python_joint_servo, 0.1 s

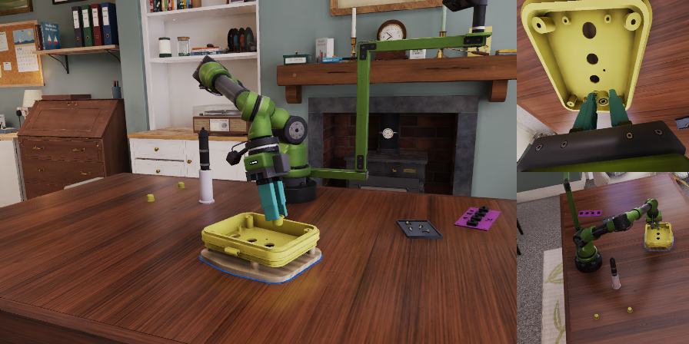R joints 40 56 75 101 -72 65 -53, 455 120 93, 14 24 -96, -99 12 -11, 25. Camera 1210 401 343, -90 -38 -20, -38 92 -2
arm.servo_j([0.705, 0.974, 1.313, 1.759, -1.257, 1.140, -0.916])
arm.gripper.move(0.025)

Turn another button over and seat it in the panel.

arm.servo_j([0.696, 1.069, 1.292, 1.659, -1.237, 1.189, -0.954])
arm.gripper.move(0.020)
